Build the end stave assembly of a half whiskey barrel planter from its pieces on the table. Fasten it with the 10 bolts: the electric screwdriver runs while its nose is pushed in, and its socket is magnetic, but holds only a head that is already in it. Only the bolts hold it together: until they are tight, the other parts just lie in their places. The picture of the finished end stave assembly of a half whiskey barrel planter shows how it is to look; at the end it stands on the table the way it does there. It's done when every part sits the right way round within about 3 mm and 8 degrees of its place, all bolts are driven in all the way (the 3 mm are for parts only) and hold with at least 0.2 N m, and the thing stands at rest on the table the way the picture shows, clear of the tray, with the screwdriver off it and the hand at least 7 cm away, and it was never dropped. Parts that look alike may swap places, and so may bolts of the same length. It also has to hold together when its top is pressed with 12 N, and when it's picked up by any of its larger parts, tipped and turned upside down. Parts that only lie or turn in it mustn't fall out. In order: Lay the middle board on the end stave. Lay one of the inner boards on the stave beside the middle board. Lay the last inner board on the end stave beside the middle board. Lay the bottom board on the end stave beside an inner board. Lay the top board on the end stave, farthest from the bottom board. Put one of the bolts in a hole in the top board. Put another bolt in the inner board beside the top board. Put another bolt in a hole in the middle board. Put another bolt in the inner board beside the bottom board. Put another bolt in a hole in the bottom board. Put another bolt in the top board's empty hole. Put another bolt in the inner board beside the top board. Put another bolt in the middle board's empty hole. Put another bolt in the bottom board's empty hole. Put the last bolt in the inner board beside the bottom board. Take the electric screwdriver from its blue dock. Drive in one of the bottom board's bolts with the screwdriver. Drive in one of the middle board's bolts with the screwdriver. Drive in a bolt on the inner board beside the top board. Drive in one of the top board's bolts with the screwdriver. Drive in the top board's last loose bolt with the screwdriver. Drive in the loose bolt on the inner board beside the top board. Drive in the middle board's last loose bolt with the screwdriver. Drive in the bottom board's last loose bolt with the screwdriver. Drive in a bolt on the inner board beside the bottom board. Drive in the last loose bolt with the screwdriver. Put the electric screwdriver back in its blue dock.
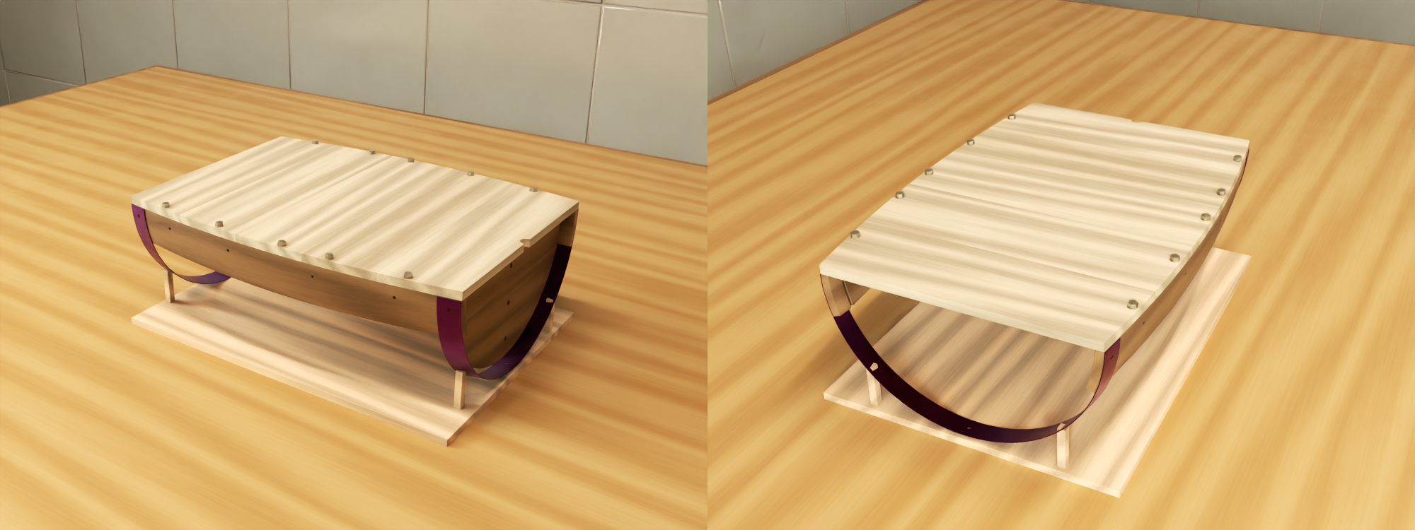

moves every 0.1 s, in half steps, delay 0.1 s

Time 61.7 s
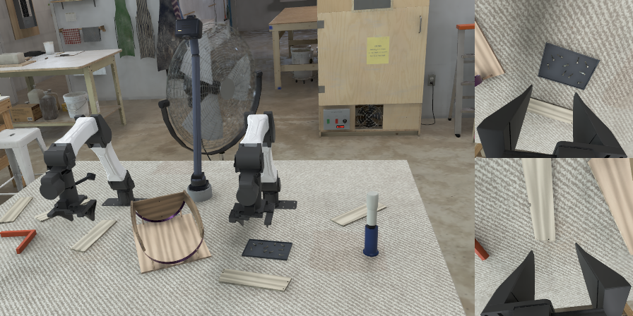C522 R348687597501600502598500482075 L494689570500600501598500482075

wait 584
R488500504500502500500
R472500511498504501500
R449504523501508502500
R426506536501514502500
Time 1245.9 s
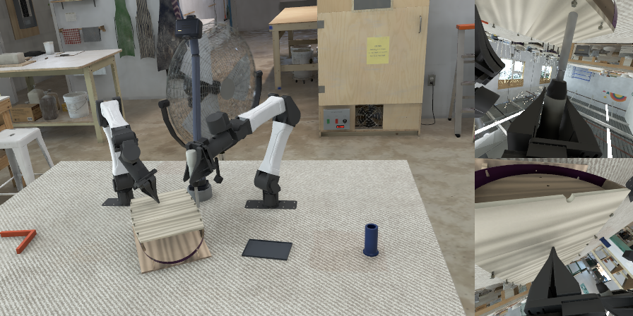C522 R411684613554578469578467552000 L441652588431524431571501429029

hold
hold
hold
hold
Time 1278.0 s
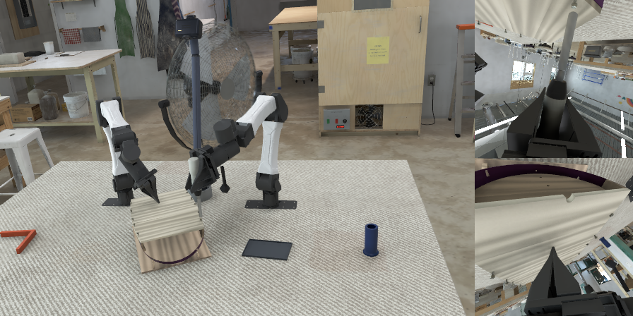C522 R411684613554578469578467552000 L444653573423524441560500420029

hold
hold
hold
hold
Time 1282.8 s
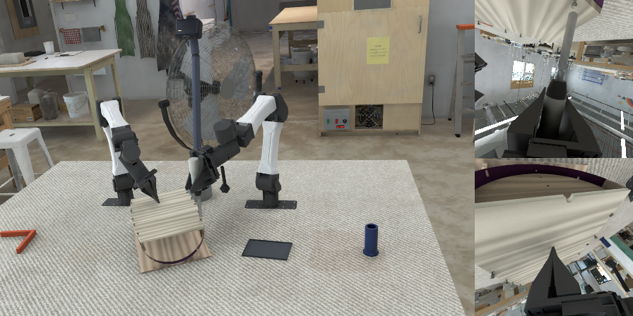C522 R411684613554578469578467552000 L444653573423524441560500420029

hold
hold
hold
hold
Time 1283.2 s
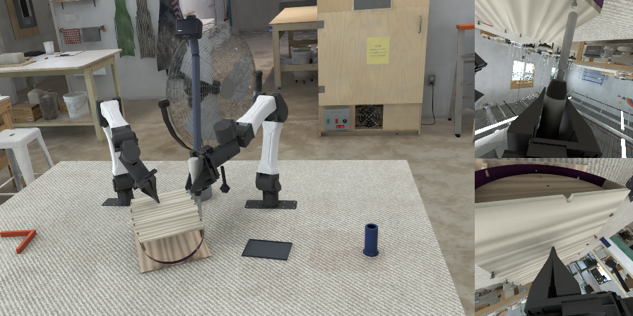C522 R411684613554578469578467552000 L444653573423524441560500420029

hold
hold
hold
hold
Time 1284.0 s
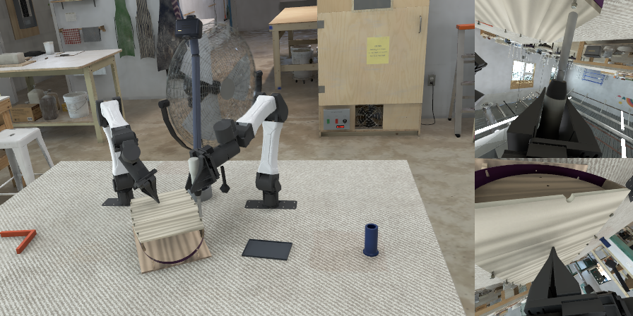C522 R411684613554578469578467552000 L444653573423524441560500420029

hold
hold
hold
hold
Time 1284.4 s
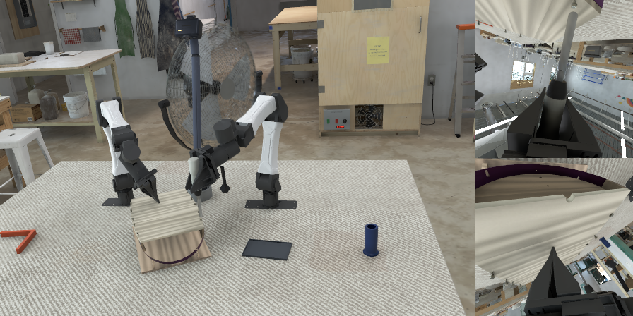C522 R411684613554578469578467552000 L444653573423524441560500420029

hold
hold
hold
hold
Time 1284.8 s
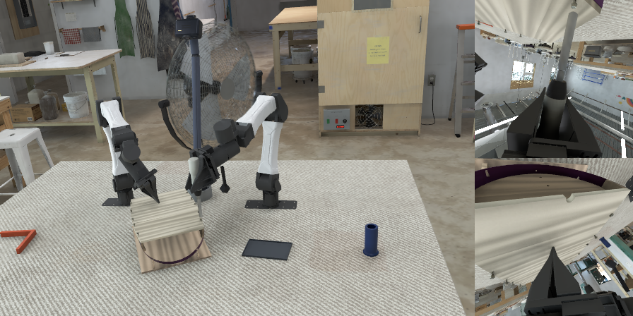C522 R411684613554578469578467552000 L444653573423524441560500420029

hold
hold
hold
hold
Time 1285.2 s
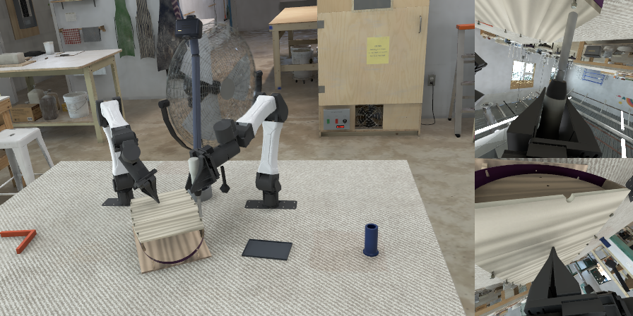C522 R411684613554578469578467552000 L444653573423524441560500420029

hold
hold
hold
hold
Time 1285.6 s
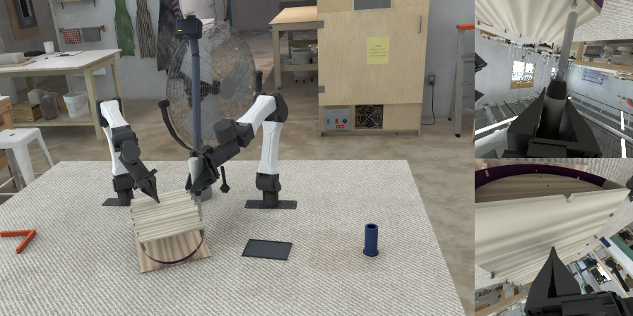C522 R411684613554578469578467552000 L444653573423524441560500420029

hold
hold
hold
hold
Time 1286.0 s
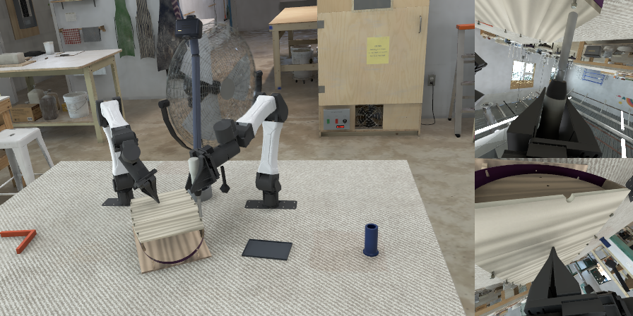C522 R411684613554578469578467552000 L444653573423524441560500420029

hold
hold
hold
hold
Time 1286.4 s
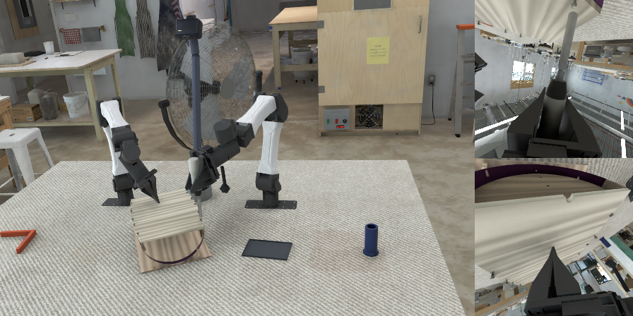C522 R411684613554578469578467552000 L444653573423524441560500420029

hold
hold
hold
hold
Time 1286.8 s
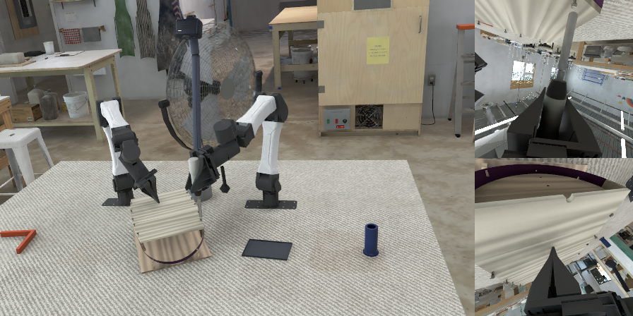C522 R411684613554578469578467552000 L444653573423524441560500420029

hold
hold
hold
hold
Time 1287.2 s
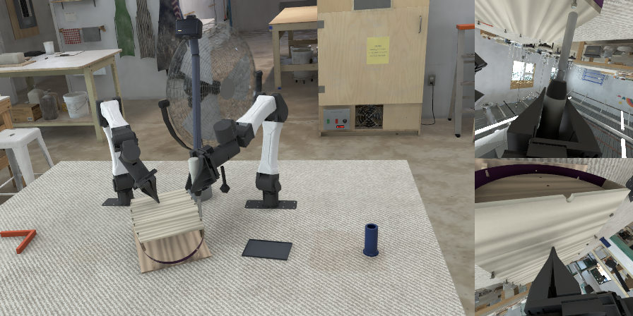C522 R411684613554578469578467552000 L444653573423524441560500420029

hold
hold
hold
hold
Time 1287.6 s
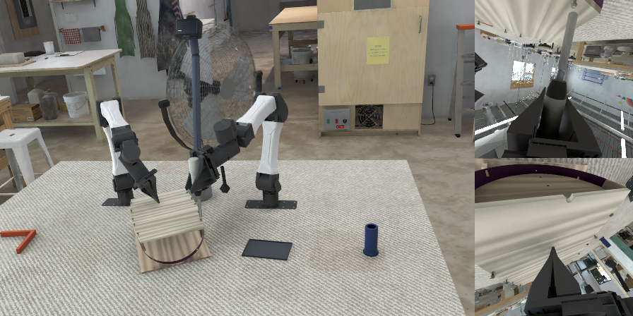C522 R411684613554578469578467552000 L444653573423524441560500420029

L493456495
L489456497
L489458497485500510500
L489460497
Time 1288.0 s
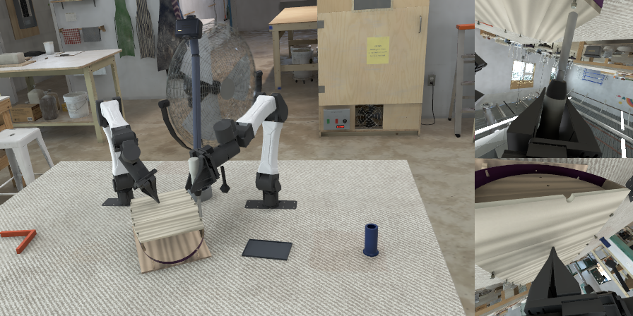C522 R411684613554578469578467552000 L443653573423524441560500420029

L491462496
L493460495
L493460495
L494462494
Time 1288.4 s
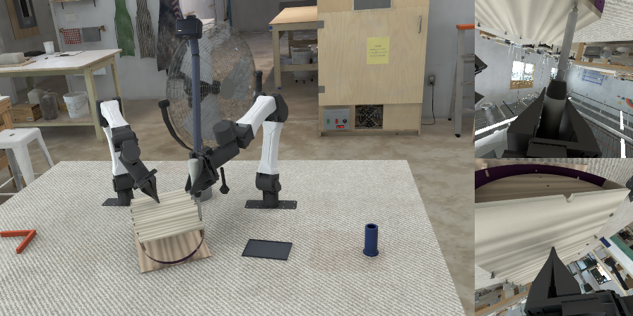C522 R411684613554578469578467552000 L443654573423524441561500420029

L494464494489500508500
L495470498490502507500
L499474498491500505500
L500480500494502506500
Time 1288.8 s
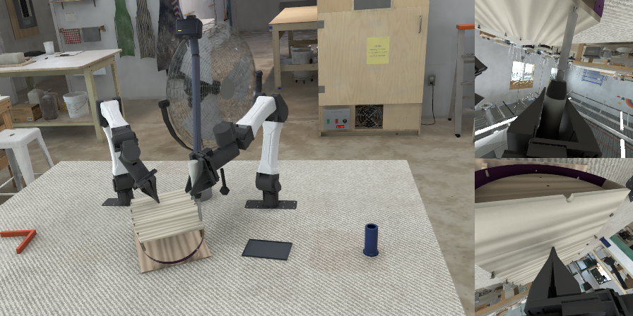C522 R411684613554578469578467552000 L443655573423525441561500420029

L502484499496500505500
L495478498
L492472493492502507500
L491472491
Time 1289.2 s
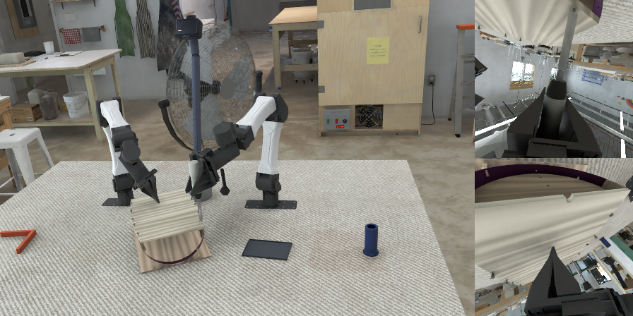C522 R411684613554578469578467552000 L443655573423525441561500421029

L489472492
L491472491
hold
hold
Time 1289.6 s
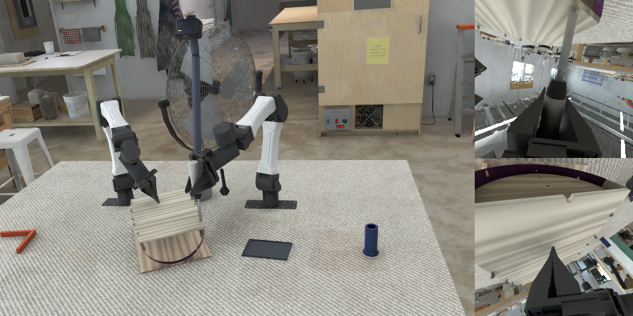C522 R411684613554578469578467552000 L443655573423525442560501420029

hold
hold
hold
hold
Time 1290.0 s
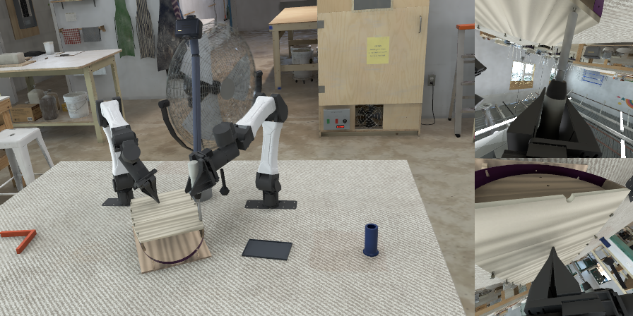C522 R411684613554578469578467552000 L443655573423525442560501420029

hold
hold
hold
hold
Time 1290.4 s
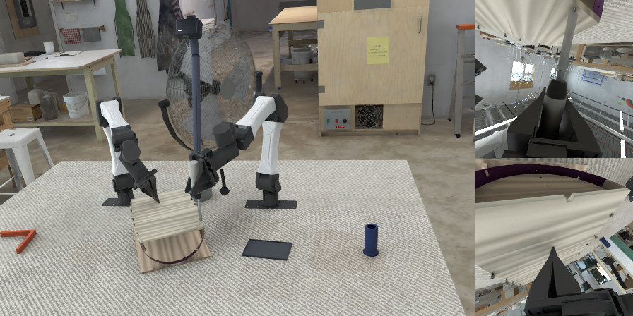C522 R411684613554578469578467552000 L443655573423525442560501420029

hold
hold
hold
hold
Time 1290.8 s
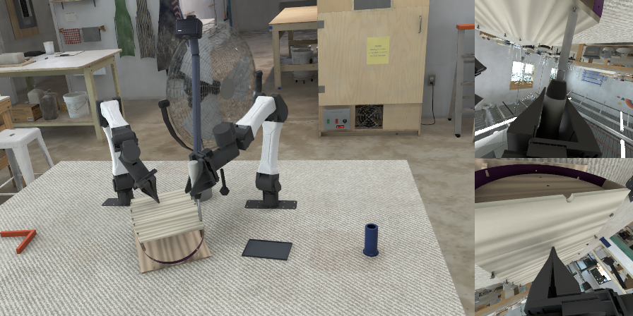C522 R411684613554578469578467552000 L443655573423525442560501420029

hold
hold
hold
hold
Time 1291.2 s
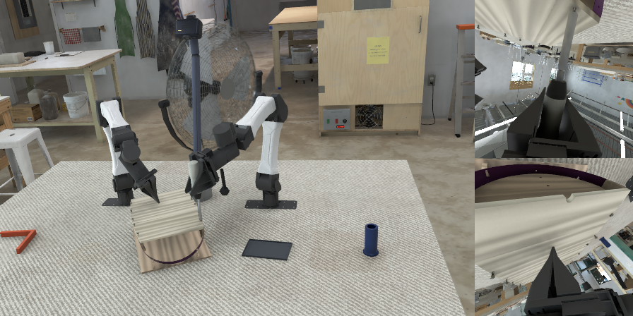C522 R411684613554578469578467552000 L443655573423525442561501420029

hold
hold
hold
hold
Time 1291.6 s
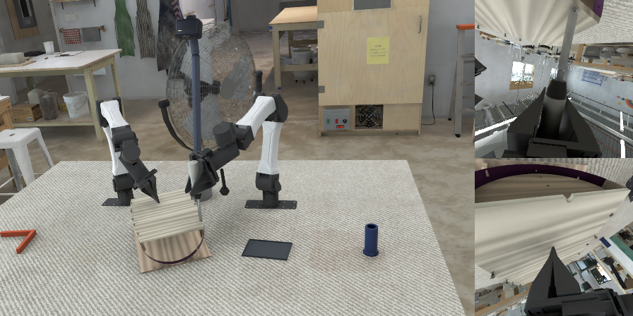C522 R411684613554578469578467552000 L443655573423525442561501420029

hold
hold
hold
hold
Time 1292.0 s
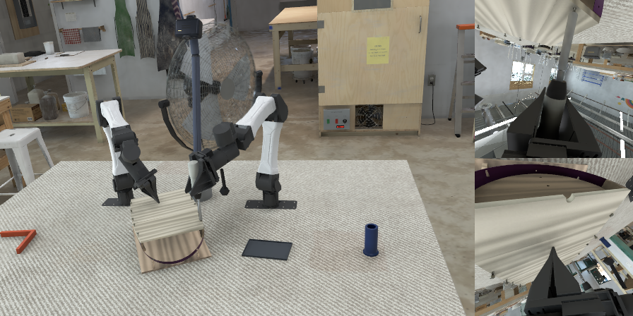C522 R411684613554578469578467552000 L443655573423525442561501420029

hold
hold
hold
hold
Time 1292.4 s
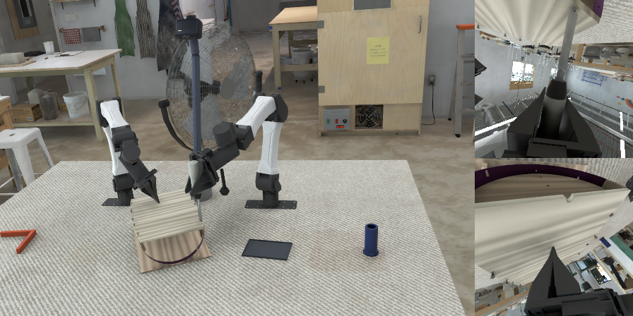C522 R411684613554578469578467552000 L443655573423525442561501420029

hold
hold
hold
hold
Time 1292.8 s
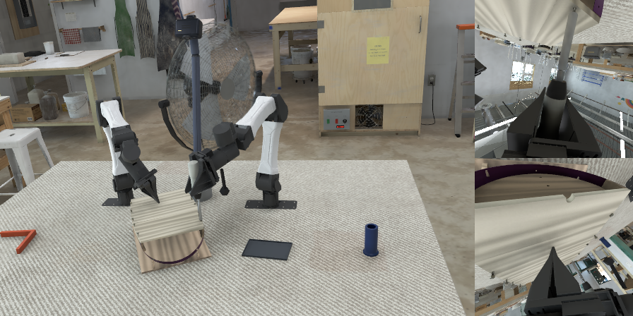C522 R411684613554578469578467552000 L443655573423525441561501420029

hold
hold
hold
hold
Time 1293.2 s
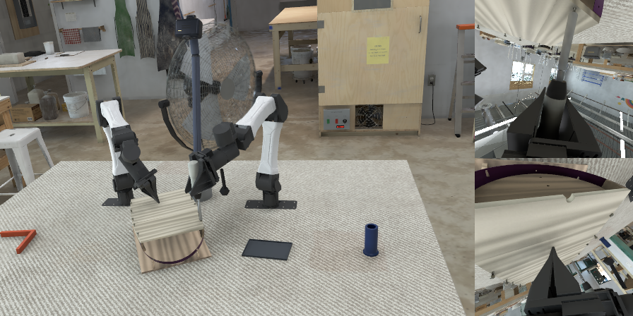C522 R411684613554578469578467552000 L443655573423525441561501420029

hold
hold
hold
hold
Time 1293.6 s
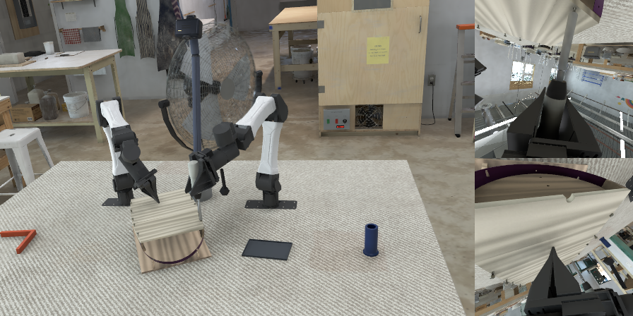C522 R411684613554578469578467552000 L443655573423525441561501420029

hold
hold
hold
hold
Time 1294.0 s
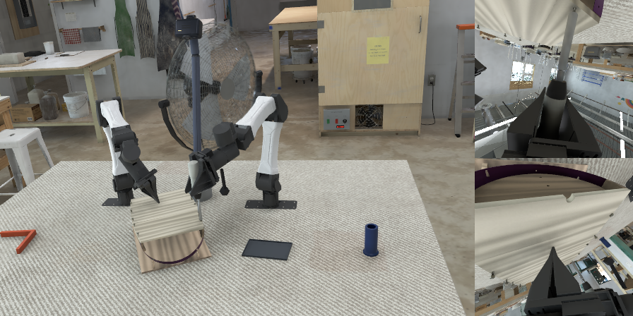C522 R411684613554578469578467552000 L443655573423525441561501420029

hold
hold
hold
hold
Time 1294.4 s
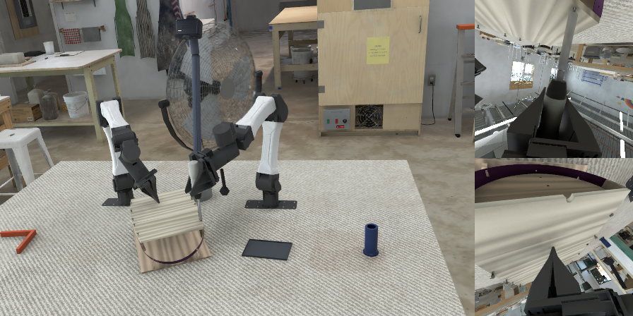C522 R411684613554578469578467552000 L443655573423525441561501420029

hold
hold
hold
hold
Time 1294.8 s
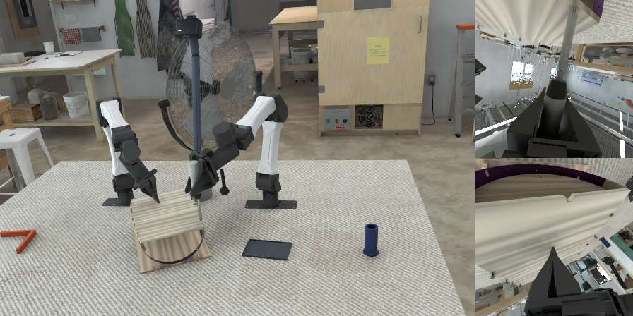C522 R411684613554578469578467552000 L443655573423525441561501420029

hold
hold
hold
hold
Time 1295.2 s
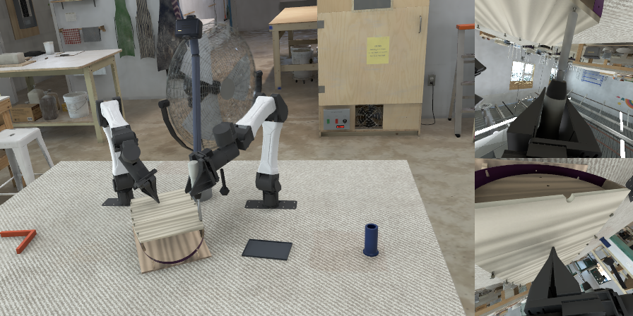C522 R411684613554578469578467552000 L443655573423525441561501420029

hold
hold
hold
hold
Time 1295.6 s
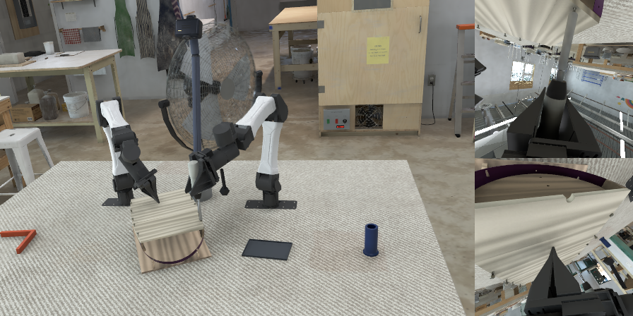C522 R411684613554578469578467552000 L443655573423525441561501420029

hold
hold
hold
hold
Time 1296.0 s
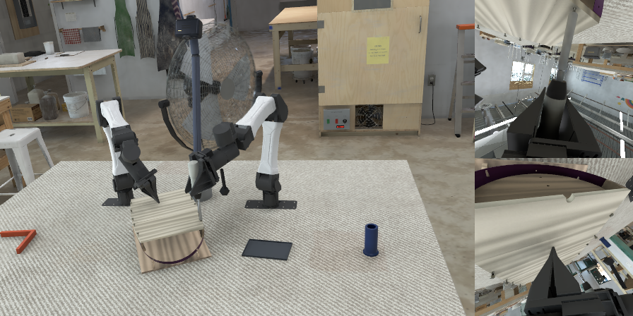C522 R411684613554578469578467552000 L443655573423525441561501420029

hold
hold
hold
hold
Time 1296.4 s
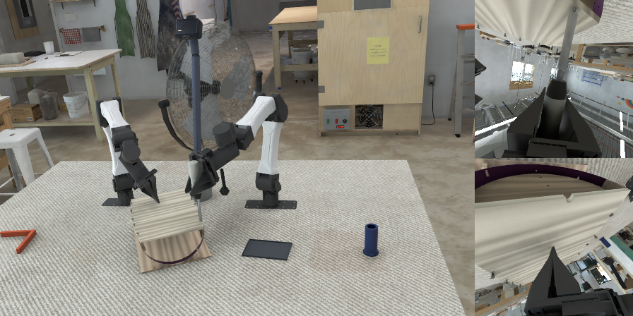C522 R411684613554578469578467552000 L443655573423525441561501420029

hold
hold
hold
hold
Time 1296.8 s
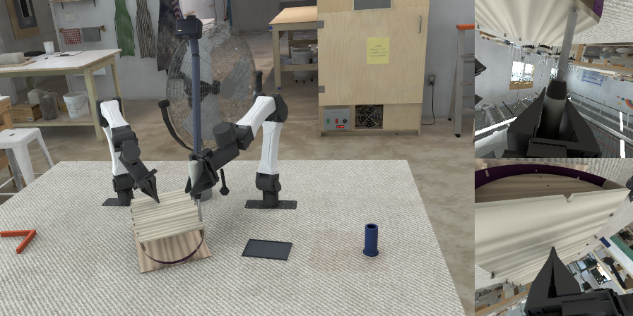C522 R411684613554578469578467552000 L443655573423525441561501420029

hold
hold
hold
hold
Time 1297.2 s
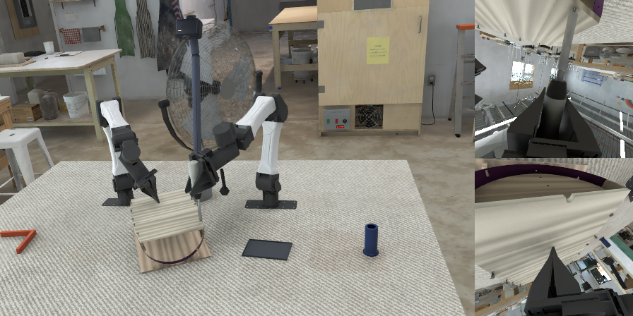C522 R411684613554578469578467552000 L443655573423525441561501420029

hold
hold
hold
hold
